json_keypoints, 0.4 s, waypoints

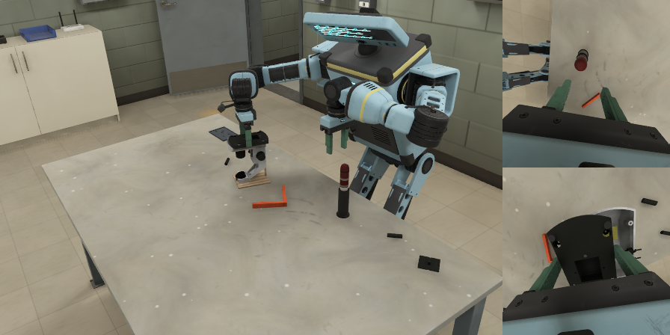R 526 -211 217, 0 0 -100, -33 -94 0, 95. L 390 159 273, 0 1 -100, 100 2 0, 56. Base. Camera 1374 1207 983, -46 -75 -48, -83 55 -6
{"right": {"points": [526.4, -212.0, 336.9, 545.6, -157.3, 217.2, 507.3, -265.6, 216.7]}, "left": {"points": [389.5, 157.7, 392.7, 427.8, 159.3, 272.8, 351.9, 158.1, 272.6]}, "base": [0.0, 0.0, 0.000]}

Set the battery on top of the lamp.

{"right": {"points": [526.4, -212.1, 337.3, 543.8, -161.9, 217.5, 508.9, -260.9, 217.0]}, "left": {"points": [380.2, 172.0, 387.0, 413.0, 153.7, 266.9, 347.4, 191.8, 267.1]}, "base": [0.1, -0.1, 0.000]}
